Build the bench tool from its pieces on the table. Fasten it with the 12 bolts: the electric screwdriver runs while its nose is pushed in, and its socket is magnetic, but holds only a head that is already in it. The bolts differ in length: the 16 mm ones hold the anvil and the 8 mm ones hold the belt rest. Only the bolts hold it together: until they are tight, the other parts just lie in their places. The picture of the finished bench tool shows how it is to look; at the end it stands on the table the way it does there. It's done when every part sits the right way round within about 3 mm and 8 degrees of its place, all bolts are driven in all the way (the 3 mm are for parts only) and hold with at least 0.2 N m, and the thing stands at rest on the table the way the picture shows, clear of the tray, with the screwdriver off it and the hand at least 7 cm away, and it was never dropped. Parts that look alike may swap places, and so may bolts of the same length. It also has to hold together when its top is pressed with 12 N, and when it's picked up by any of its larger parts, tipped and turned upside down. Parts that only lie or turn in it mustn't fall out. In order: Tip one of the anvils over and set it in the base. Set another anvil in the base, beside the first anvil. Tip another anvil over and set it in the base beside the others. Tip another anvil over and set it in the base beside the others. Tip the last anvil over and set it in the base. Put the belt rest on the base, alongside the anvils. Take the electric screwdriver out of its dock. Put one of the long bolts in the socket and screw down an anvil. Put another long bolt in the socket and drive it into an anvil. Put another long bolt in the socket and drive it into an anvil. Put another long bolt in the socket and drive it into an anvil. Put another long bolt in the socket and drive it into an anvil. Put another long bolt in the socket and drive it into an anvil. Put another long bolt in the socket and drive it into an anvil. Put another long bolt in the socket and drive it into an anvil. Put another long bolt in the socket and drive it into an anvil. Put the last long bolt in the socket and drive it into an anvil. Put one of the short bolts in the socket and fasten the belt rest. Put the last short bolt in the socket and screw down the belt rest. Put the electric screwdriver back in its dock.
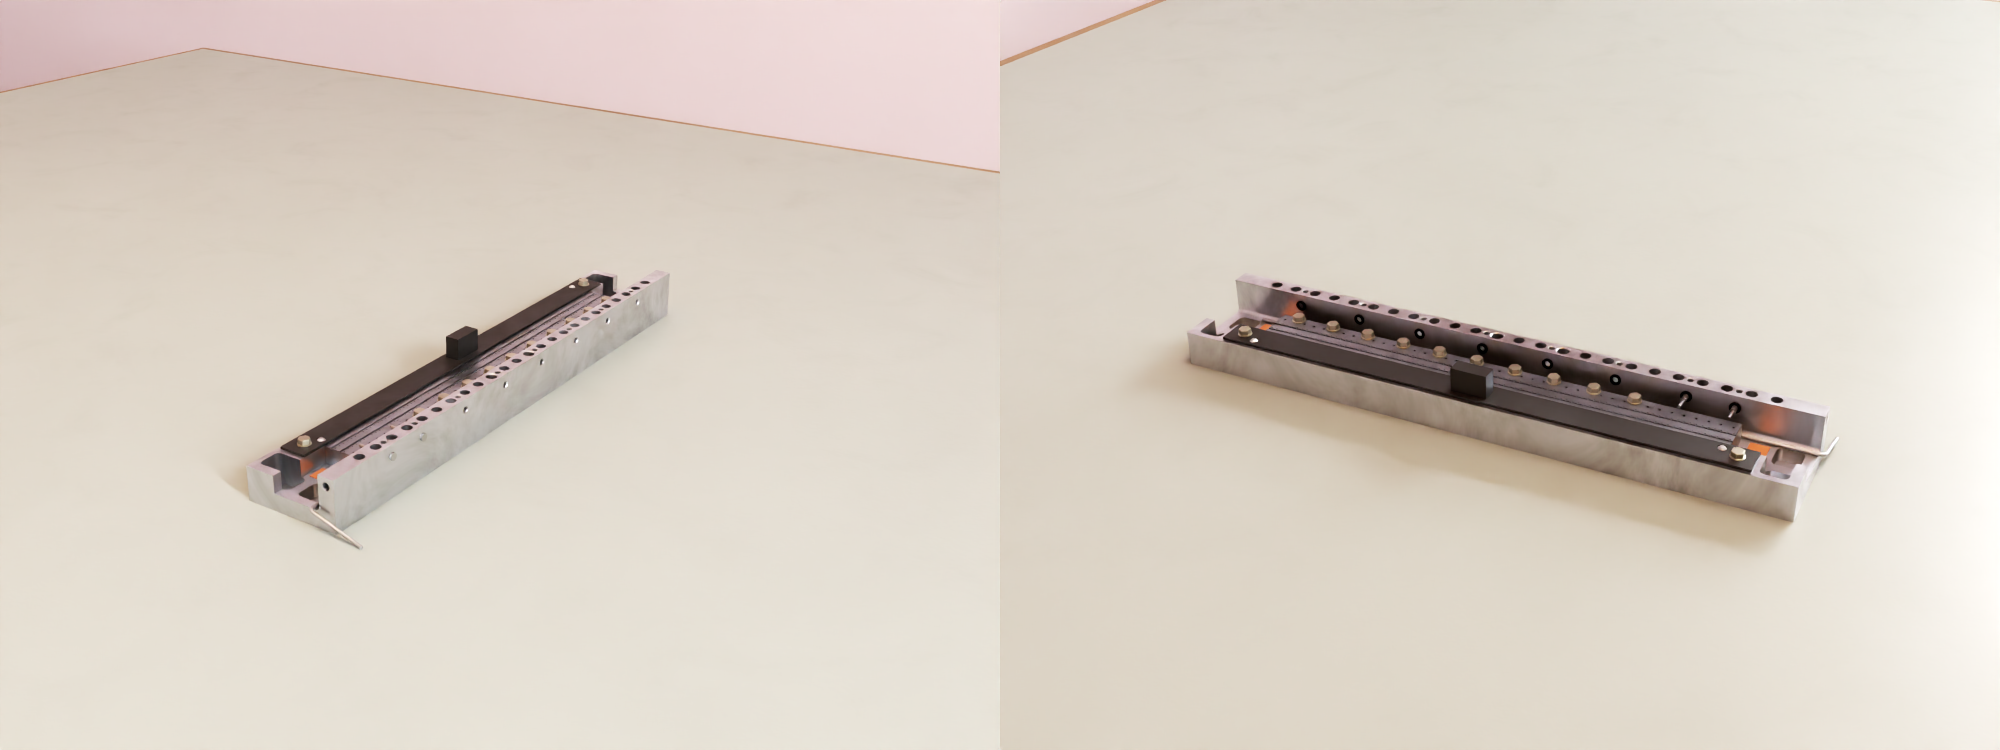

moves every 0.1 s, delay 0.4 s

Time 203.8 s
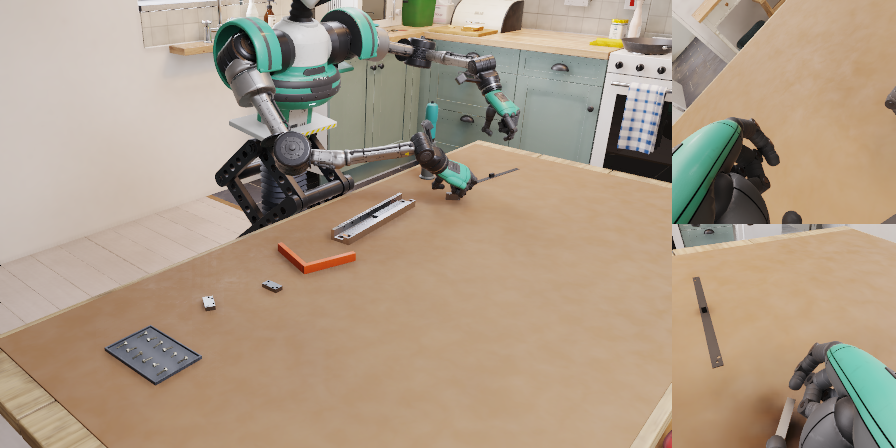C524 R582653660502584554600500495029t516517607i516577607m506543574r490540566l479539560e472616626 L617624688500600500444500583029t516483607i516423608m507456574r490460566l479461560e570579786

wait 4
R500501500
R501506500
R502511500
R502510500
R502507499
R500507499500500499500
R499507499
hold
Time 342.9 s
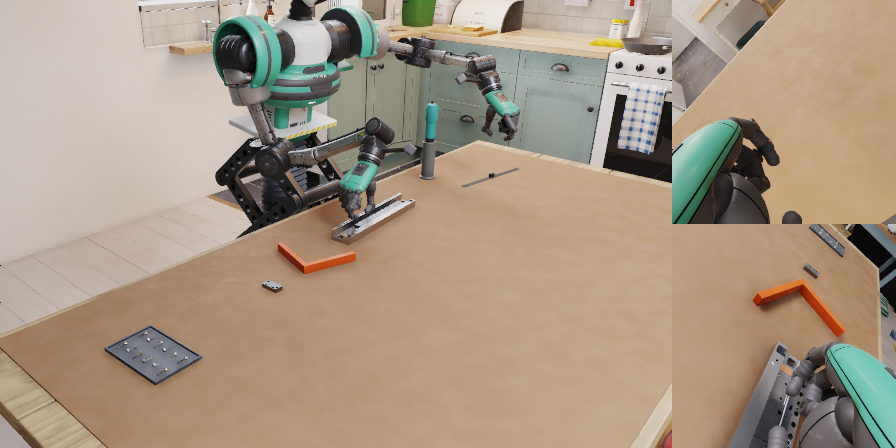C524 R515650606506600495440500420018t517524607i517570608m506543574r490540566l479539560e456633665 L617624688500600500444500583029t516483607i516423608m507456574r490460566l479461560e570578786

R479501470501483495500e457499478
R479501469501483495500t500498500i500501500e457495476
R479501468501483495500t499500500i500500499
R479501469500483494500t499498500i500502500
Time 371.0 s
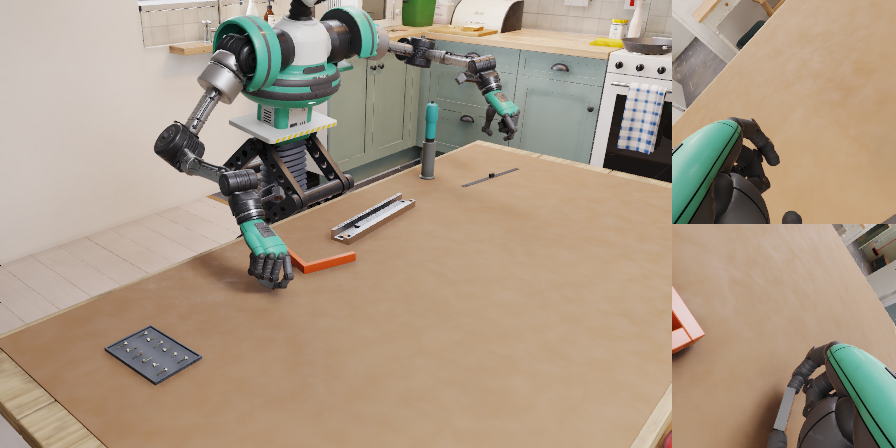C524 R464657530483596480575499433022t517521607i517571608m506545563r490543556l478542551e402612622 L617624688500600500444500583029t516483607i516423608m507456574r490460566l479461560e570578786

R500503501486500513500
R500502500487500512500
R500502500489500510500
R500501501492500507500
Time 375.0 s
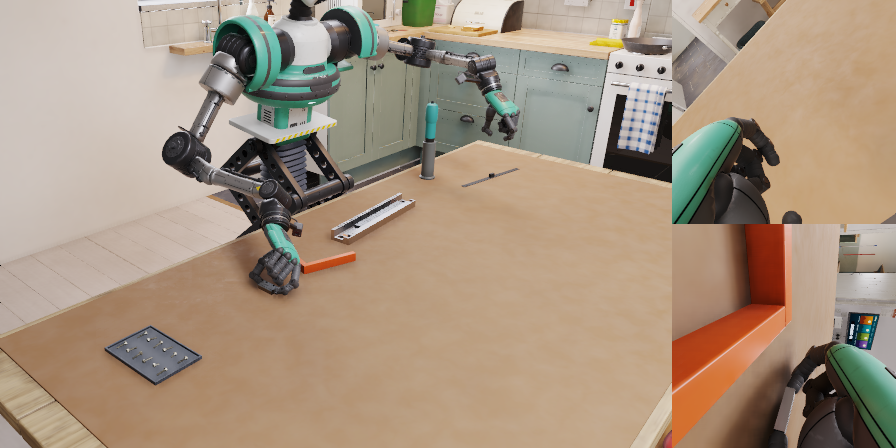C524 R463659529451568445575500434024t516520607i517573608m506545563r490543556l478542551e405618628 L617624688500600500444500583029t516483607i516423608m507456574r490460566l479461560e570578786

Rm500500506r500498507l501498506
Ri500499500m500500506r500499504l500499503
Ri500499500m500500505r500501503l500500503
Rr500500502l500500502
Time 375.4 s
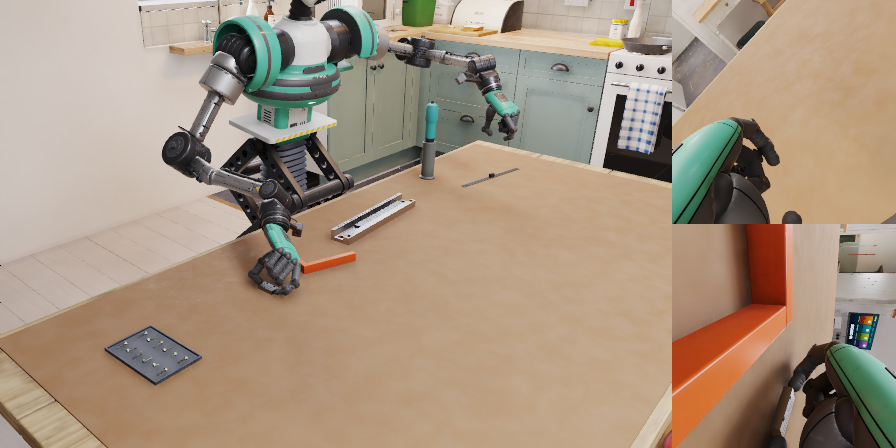C524 R463659529451568445575500434030t515516607i516578608m506544567r490542558l478541553e405618628 L617624688500600500444500583029t516483607i516423608m507456574r490460566l479461560e570578786

Rt502501500m500500502
Rr500500502
Rr500499502l500499501
hold
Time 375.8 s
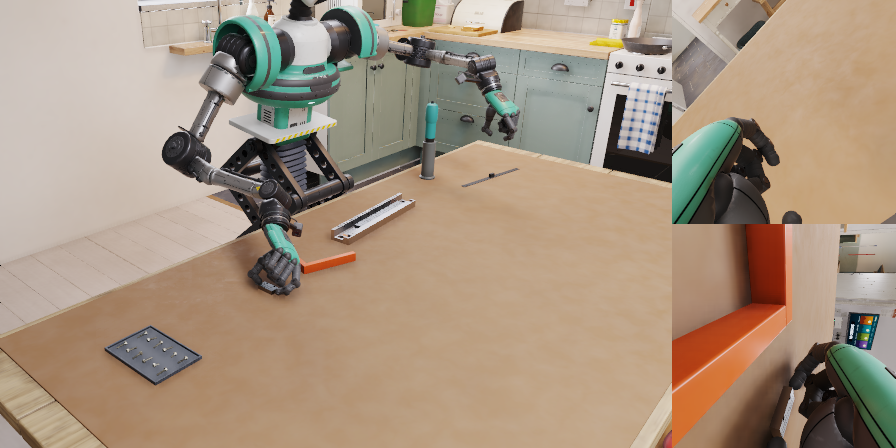C524 R463659529451568445575500434030t515516607i516578608m506544574r490541564l478540558e405618627 L617624688500600500444500583029t516483607i516423608m507456574r490460566l479461560e570578786

hold
hold
Rt502499500
hold
R500500500
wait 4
R500498500
R500489500t501499500
R500478500501500499500
R500472499505500495500t499500500
R501473499509500492500
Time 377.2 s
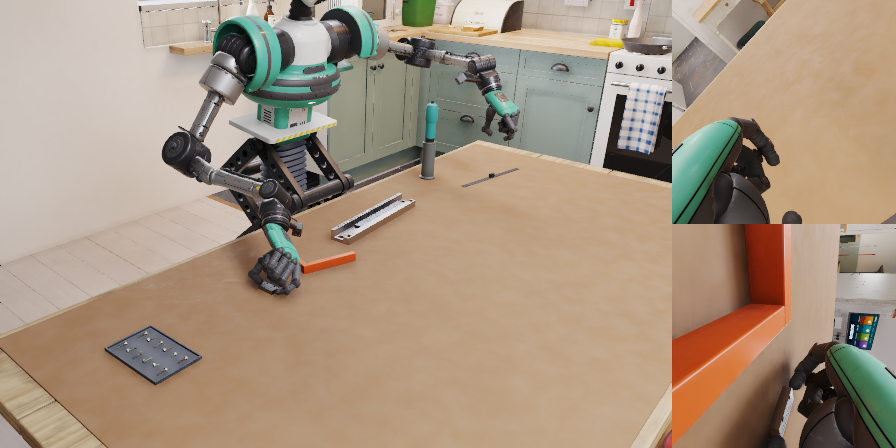C524 R463659529451568445575500434029t516517607i516578608m506544574r490540566l478539559e405618627 L617624688500600500444500583029t516483607i516423608m507456574r490460566l479461560e570578786

R501482499512500489500
R500493499514500488500
R499500499514500488500
R499502499514500487500
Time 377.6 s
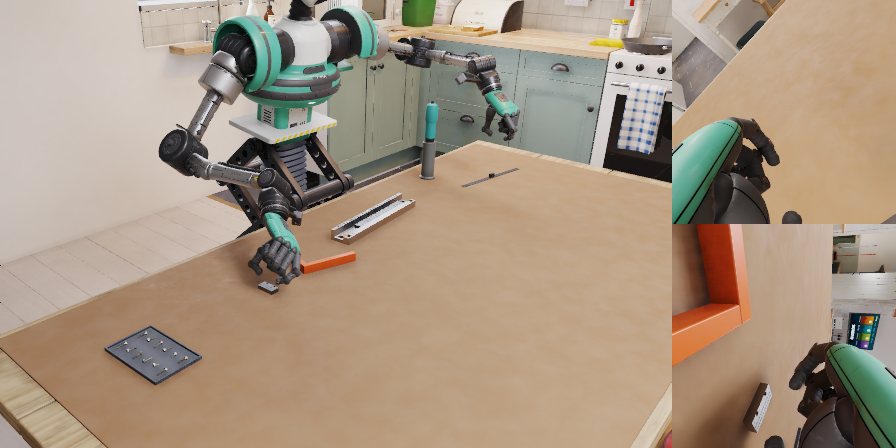C524 R464649530456574450575500434030t517516607i516578608m506544574r490540566l478539559e403615625 L617624688500600500444500583029t516483607i516423608m507456574r490460566l479461560e570578786

R499502499514500487500
R498502499514500487500
R498503499514500487500
R499503499514500488500
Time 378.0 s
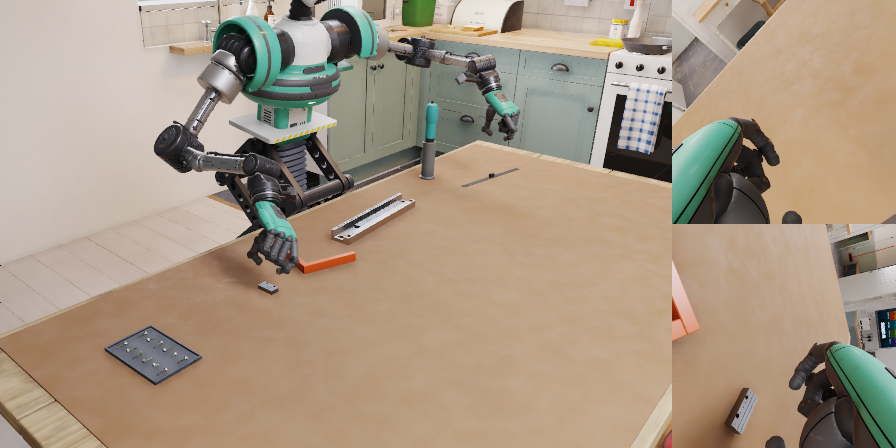C524 R464649530471590467575500434030t516516607i516578608m506544574r490540566l478539559e402612622 L617624688500600500444500583029t516483607i516423608m507456574r490460566l479461560e570578786

R499503499514500488500
R498503499514501487500
R498504499514501487500
R499504500514500488500
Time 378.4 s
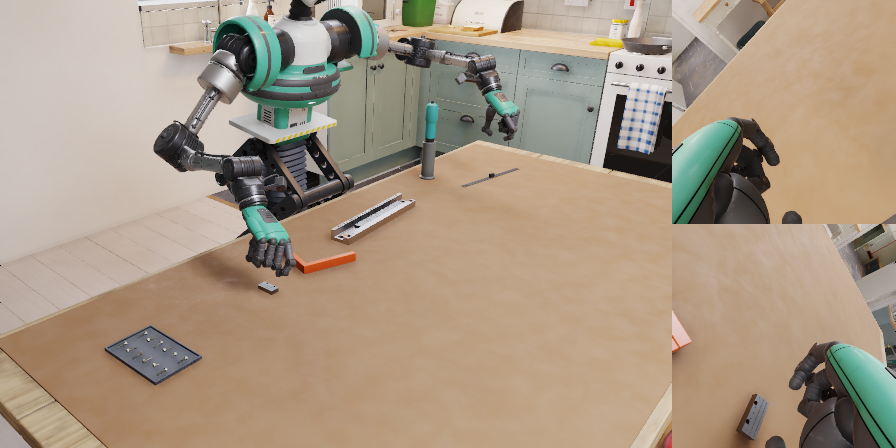C524 R464650530489599487575500434030t516516607i516578608m506544574r490540566l478539559e403611620 L617624688500600500444500583029t516483607i516423608m507456574r490460566l479461560e570578786

R499505499514500488500
R499505499513500489500
R499504499510500491500
R500502500506500494500
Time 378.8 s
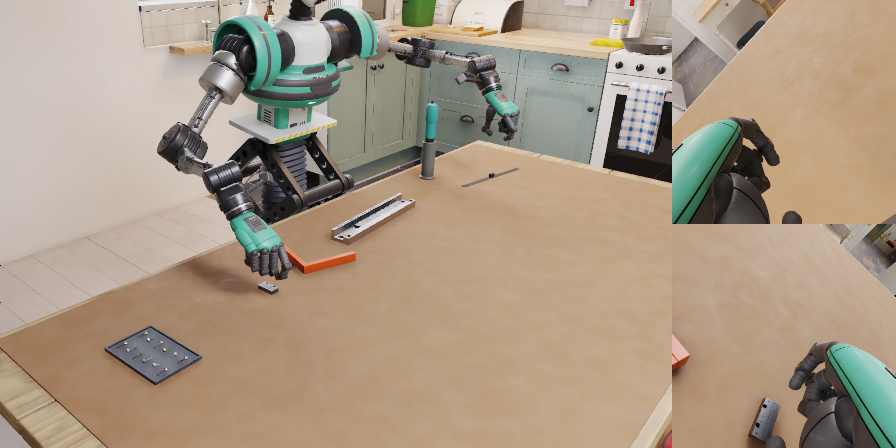C524 R464652531505600506574500433030t516516607i516578608m506544574r490540566l478539559e407611617 L617624688500600500444500583029t516483607i516423608m507456574r490460566l479461560e570578786

R500501500503500497500
R500500500
hold
hold
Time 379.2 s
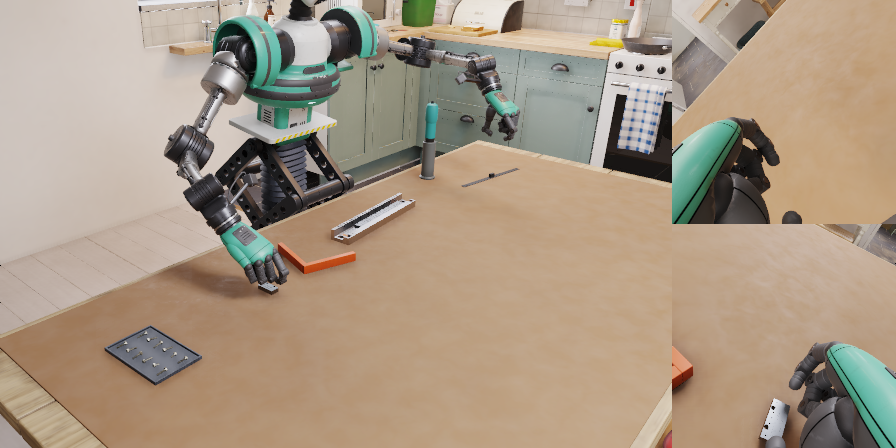C524 R465654531521595523575500433030t516516607i516578608m506544574r490540566l478539559e411610614 L617624688500600500444500583029t516483607i516423608m507456574r490460566l479461560e570578786

hold
hold
hold
hold
hold
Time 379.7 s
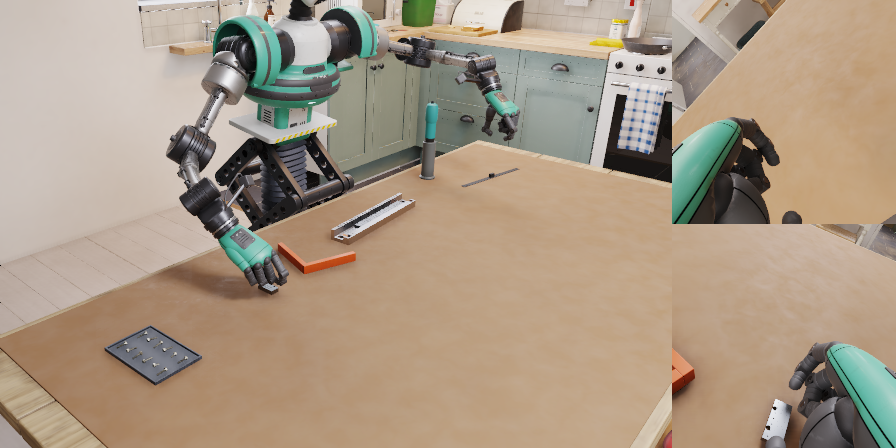C524 R465654531521595524575500433030t516516607i516578608m506544574r490540566l478539559e412610613 L617624688500600500444500583029t516483607i516423608m507456574r490460566l479461560e570578786

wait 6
R500502500
R500504500
R500504501
R500504500
R500505500
R500505500
R500505500
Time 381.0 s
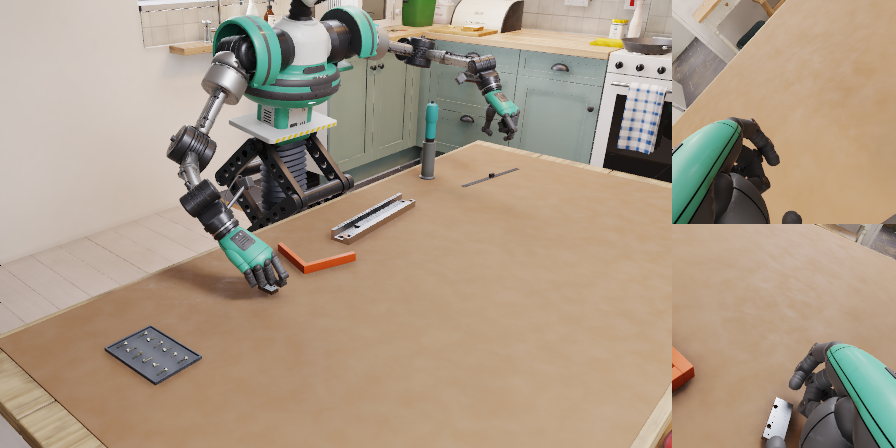C524 R465655531521595524575500434030t516516607i516578608m506544574r490540566l478539559e412610614 L617624688500600500444500583029t516483607i516423608m507456574r490460566l479461560e570578786

R501505500
R501504500
R500503500
R499503500
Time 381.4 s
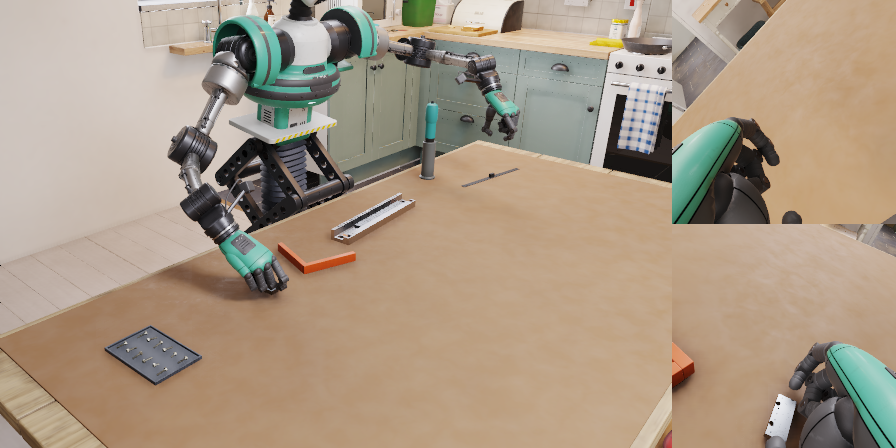C524 R465658531521595524575500433030t516516607i516578608m506544574r490540566l478539559e413611614 L617624688500600500444500583029t516483607i516423608m507456574r490460566l479461560e570578786

R499503500
R500503499
R500503499
R500503500
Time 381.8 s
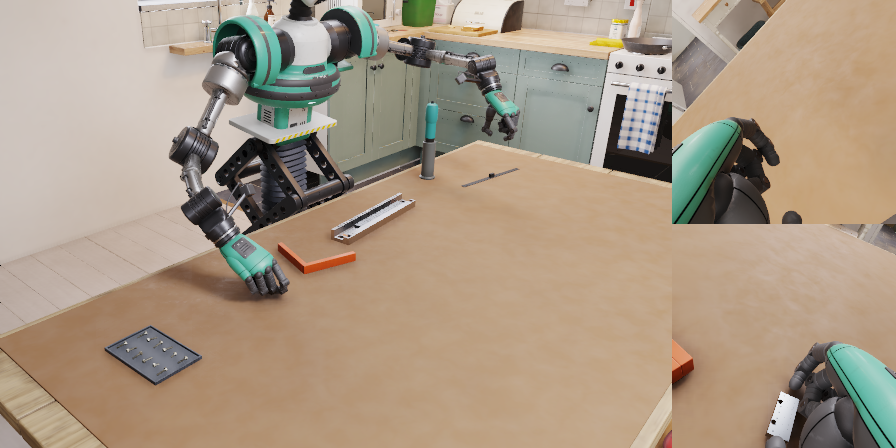C524 R465659531521595524575500434030t516516607i516578608m506544574r490540566l478539559e413611614 L617624688500600500444500583029t516483607i516423608m507456574r490460566l479461560e570578786

R500503500
R500500500t499500500
hold
Rt499500500
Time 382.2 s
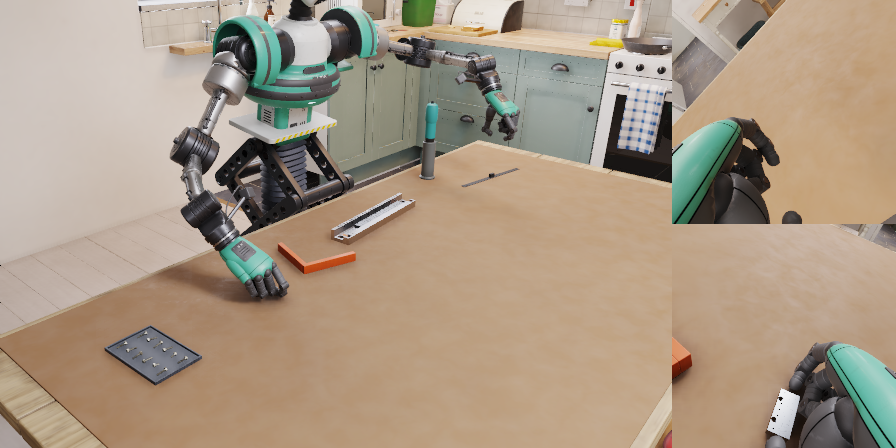C524 R465660531521595524575500433030t517516607i516578608m506544574r490540566l478539559e414611614 L617624688500600500444500583029t516483607i516423608m507456574r490460566l479461560e570578786

hold
hold
hold
hold
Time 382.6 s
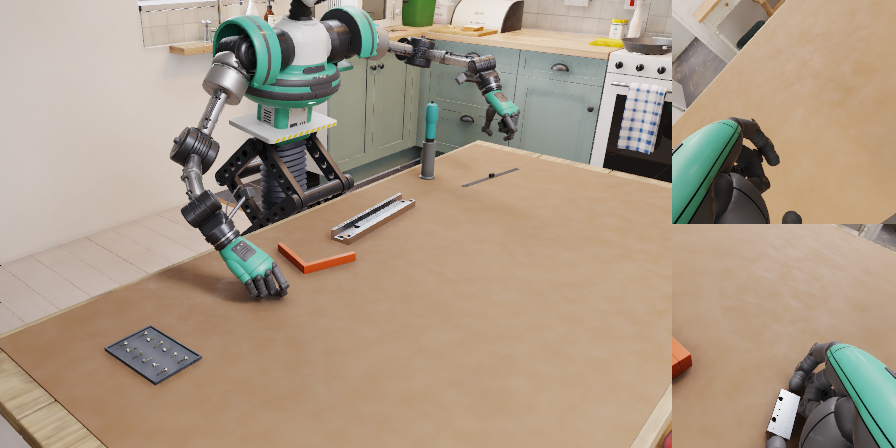C524 R465660531521595524575500433029t516517607i516578608m506544574r490540566l478539559e414611613 L617624688500600500444500583029t516483607i516423608m507456574r490460566l479461560e570578786

Rt499501500
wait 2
R500499500
R500496500
R500495500t501506500i500495500
Ri501495500
Ri500495500
Rt500497500i500495500
Rt500499499i500498499
Rt500501499i500497499m500500498r500500498l501501499
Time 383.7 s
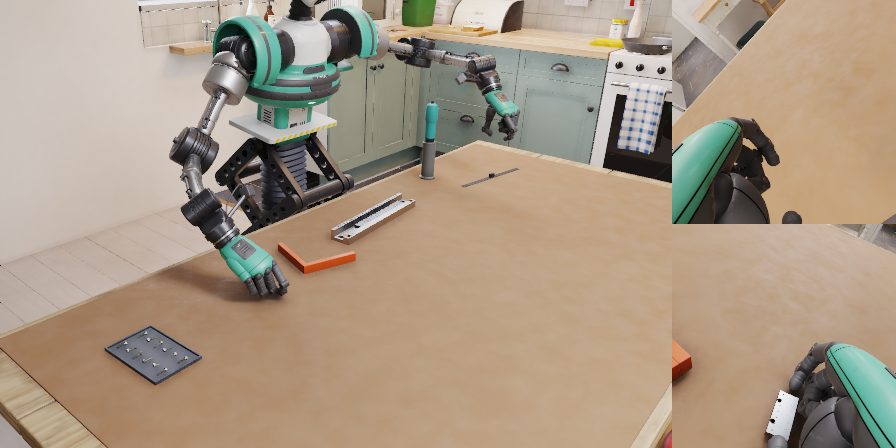C524 R465659531521595524575500434025t516520607i516575608m506544574r490540566l478539559e413611614 L617624688500600500444500583029t516483607i516423608m507456574r490460566l479461560e570578786

Rm500500497r500500497l501501498
Rt501505499i501496499m500500497r500500497l501500497
Rt501505499i501494499m500500497r500500497l500500498
Rt500506498i501493498m500500497r500500497l500500498
Rt500507498m500500497l500501498
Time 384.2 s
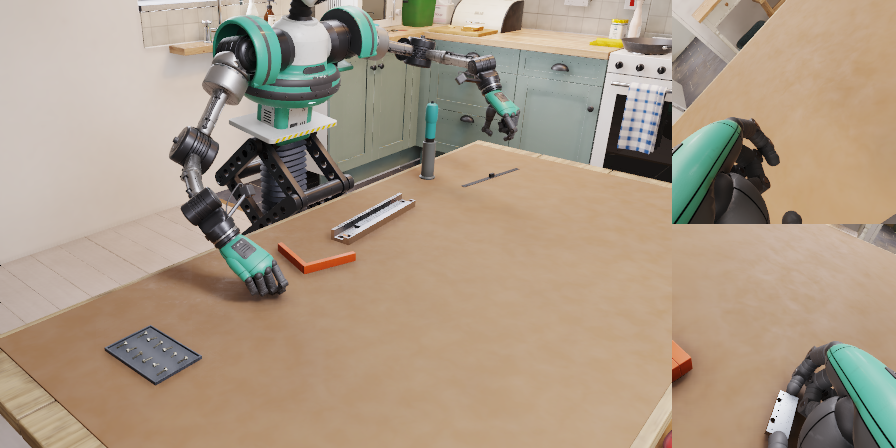C524 R465659531521595524575500434022t516520606i517571607m506544573r490540565l479539559e413611614 L617624688500600500444500583029t516483607i516423608m507456574r490460566l479461560e570578786

Rt500508498i501492498m500500497r500501498l500501498
Ri501491497m500500497r500501498l500501498
Rt500509497m500500497l500501498
Ri502490496m500501498r499501498
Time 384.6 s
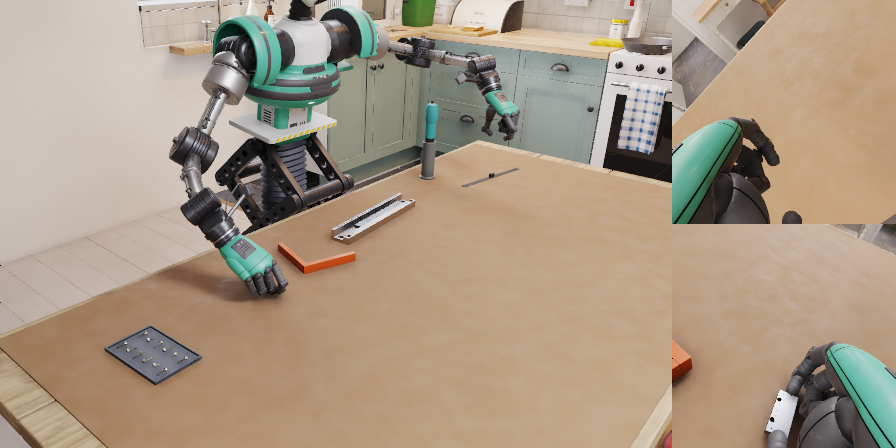C524 R465659531521595524575500433022t517521607i517571608m506544569r490540561l479540556e413611614 L617624688500600500444500583029t516483607i516423608m507456574r490460566l479461560e570578786

Rt501510497m500501498l500501498
Rr500501498
Rm500500499r500501498
Rt500510497m500500499
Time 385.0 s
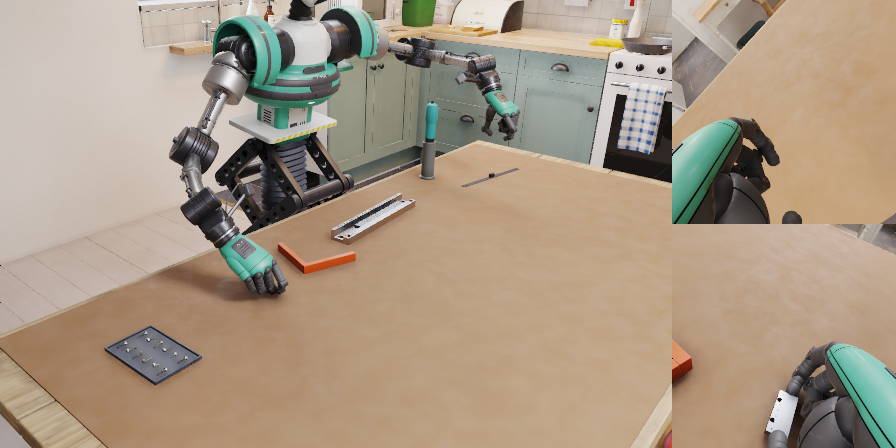C524 R465659531521595524575500433022t517521607i517571608m506545564r490542558l478542552e413611613 L617624688500600500444500583029t516483607i516423608m507456574r490460566l479461560e570578786

Rr500501499
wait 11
R500493500
R501482501
R505478507499496500500
R511484517500489500500
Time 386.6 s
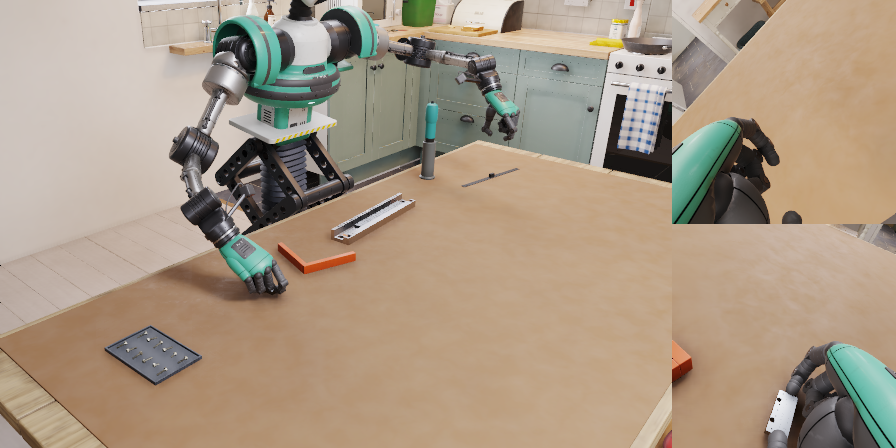C524 R465659531521595524575500433022t517521607i517571608m506545563r490543556l478542551e413611613 L617624688500600500444500583029t516483607i516423608m507456574r490460566l479461560e570578786

R516491523500484500500
R518495524500482500500
R519498524501482500500
R519499524501482499500
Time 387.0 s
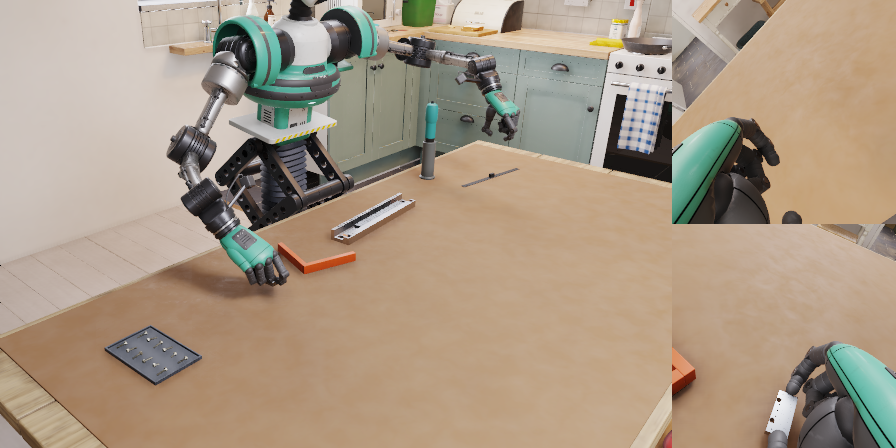C524 R466653533520595525578500437022t516521607i517571608m506545563r490543556l478542551e411610614 L617624688500600500444500583029t516483607i516423608m507456574r490460566l479461560e570578786

R519499525500482499500
R518498526500482500500
R517498525500482500500
R516498525501482500500
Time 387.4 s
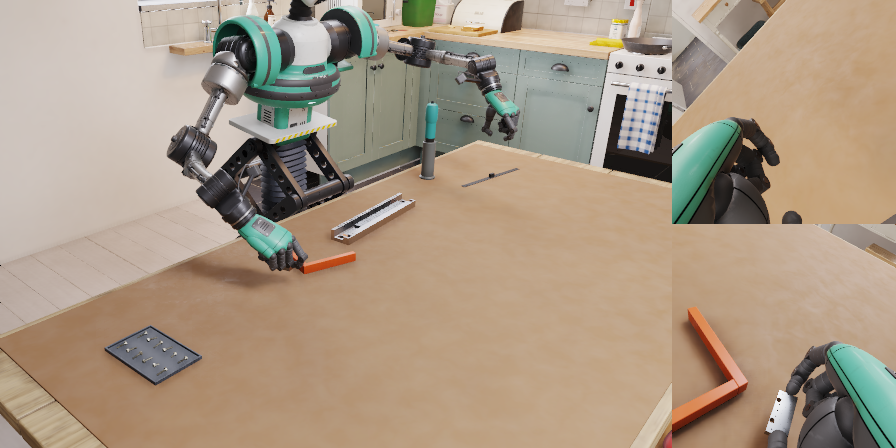C524 R474651544512595529591501459022t516521607i517571608m506545563r490543556l478542551e413611613 L617624688500600500444500583029t516483607i516423608m507456574r490460566l479461560e570578786

R516498525501482500500
R516498525500482500500
R517498526500483500500
R518497525501483500500
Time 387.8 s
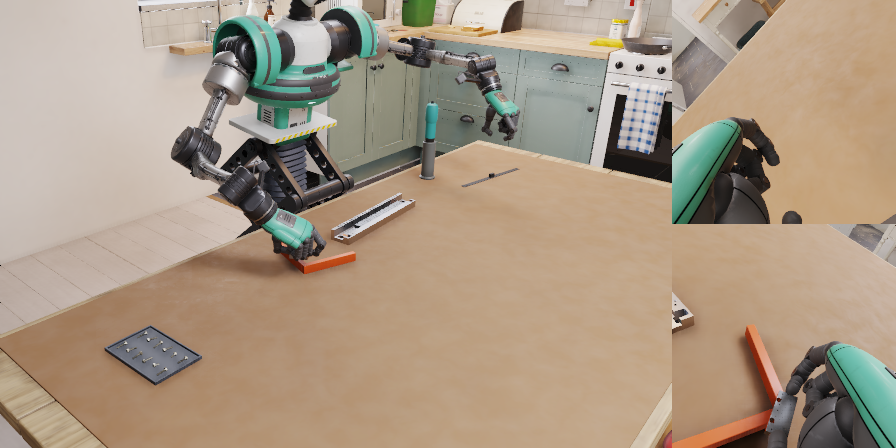C524 R481651555504595531599500486022t516521607i517571608m506545563r490543556l478542551e416611613 L617624688500600500444500583029t516483607i516423608m507456574r490460566l479461560e570578786

R518498525501482500500
R518498526500482499500
R518498527500483499500
R518497527500483500500
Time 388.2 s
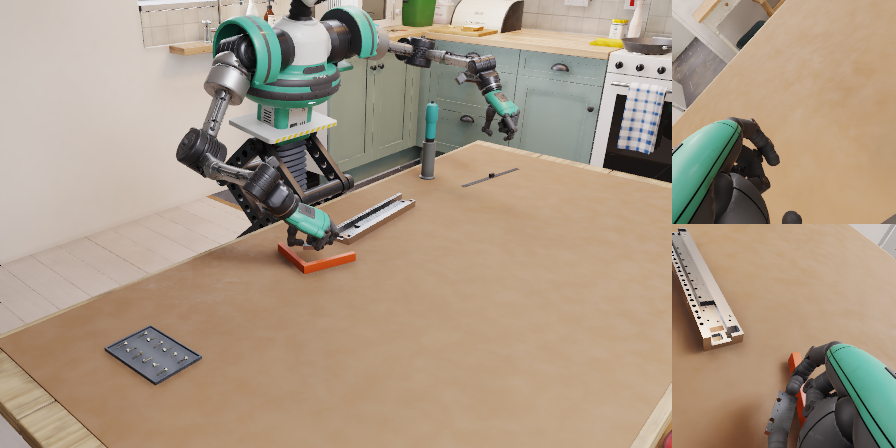C524 R489650567494595532599501516022t516521607i517571608m506545563r490543556l478542551e420612612 L617624688500600500444500583029t516483607i516423608m507456574r490460566l479461560e570578786

R517497527501482500500
R516497528501482500500
R516497528500482500500e510496495
R517497527500482500500e510493492
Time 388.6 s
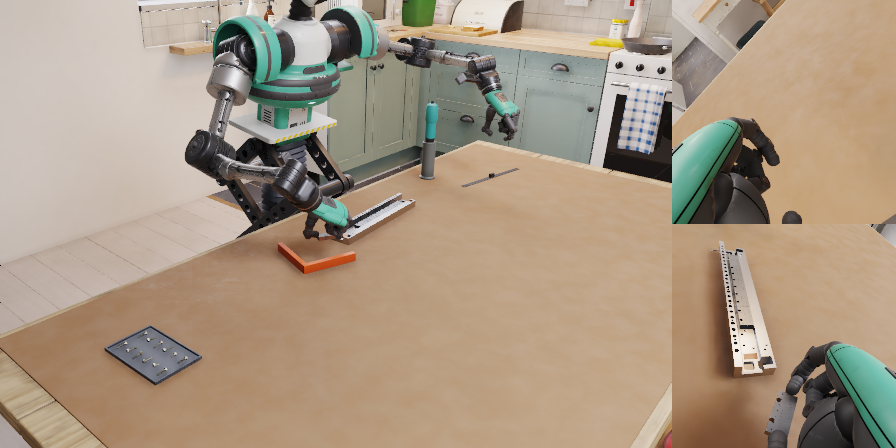C524 R497649579486595529591501541022t516521607i517571608m506545563r490543556l478542551e426613611 L617624688500600500444500583029t516483607i516423608m507456574r490460566l479461560e570578786

R517498525500483500500e512492491
R516498525501484500500e514493493
R513501519501488500500e511493494
R508508511500493500500
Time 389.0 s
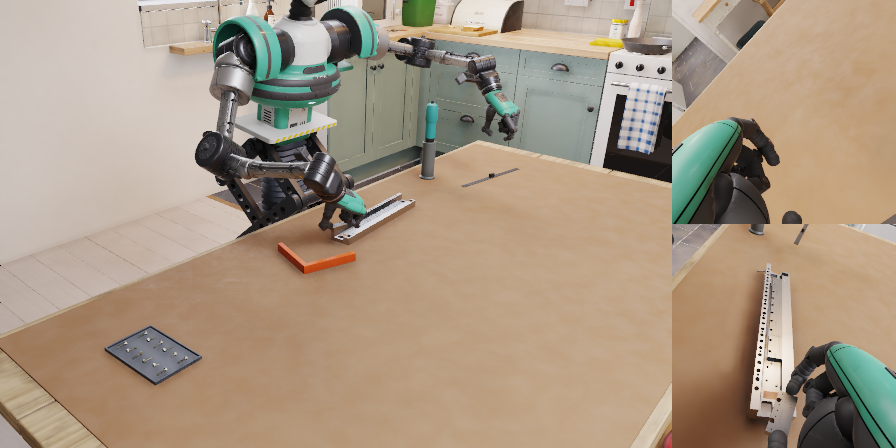C524 R503648589480595525578501562022t516521607i517571608m506545563r490543556l478542551e431612609 L617624688500600500444500583029t516483607i516423608m507456574r490460566l479461560e570578786

R503509505500497500500
Rt501510496
R500501500
R500500500500500499500
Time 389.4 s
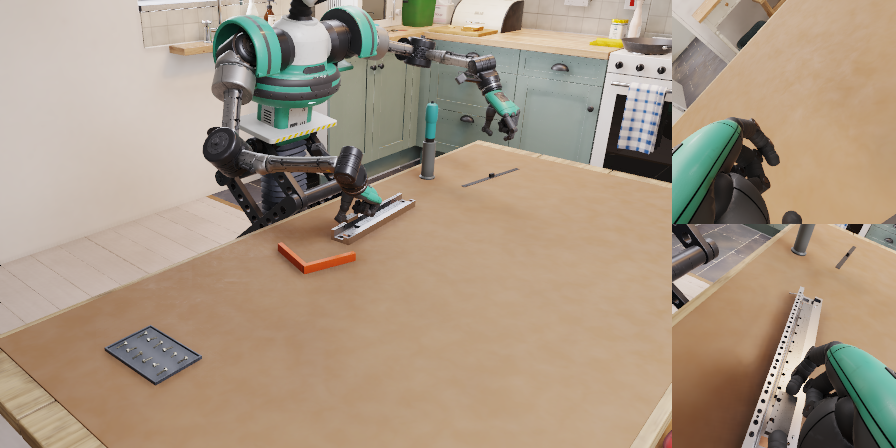C524 R509649598474594520564501577022t516521607i517571608m506545563r490543556l478542551e436609607 L617624688500600500444500583029t516483607i516423608m507456574r490460566l479461560e570578786

hold
hold
hold
hold
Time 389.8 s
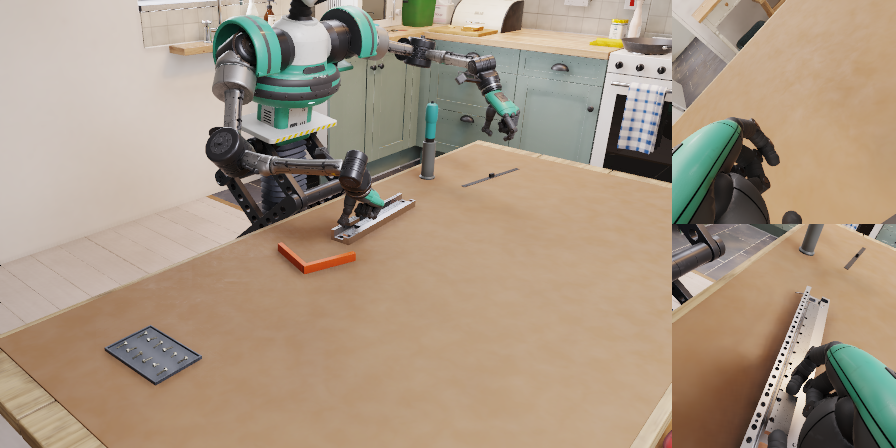C524 R509651599474595520562501578022t517521607i517571608m506545563r490543556l478542551e437610607 L617624688500600500444500583029t516483607i516423608m507456574r490460566l479461560e570578786

Rt500510497
hold
hold
hold
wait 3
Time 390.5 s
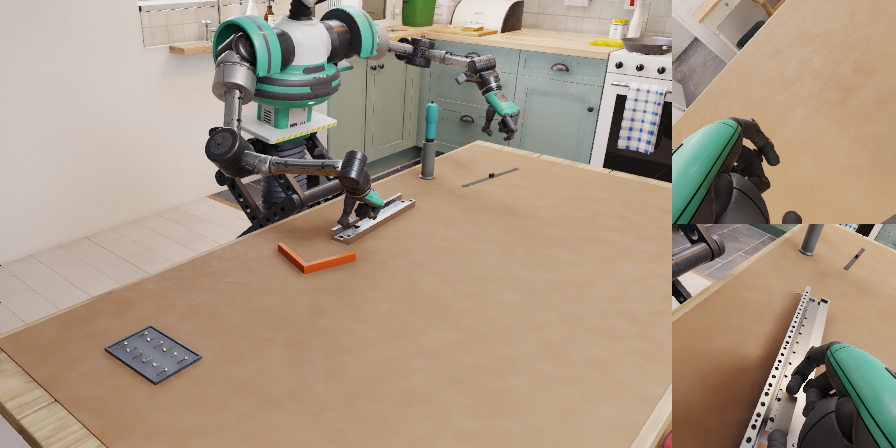C524 R509651599475595520562500578022t517521607i517571608m506545563r490543556l478542551e436610607 L617624688500600500444500583029t516483607i516423608m507456574r490460566l479461560e570578786

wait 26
R500500500
R500502500501500499500
R500504501501499498500
R500505501501499497500
R501504501501500498500
R501504501501500499500
R501504501
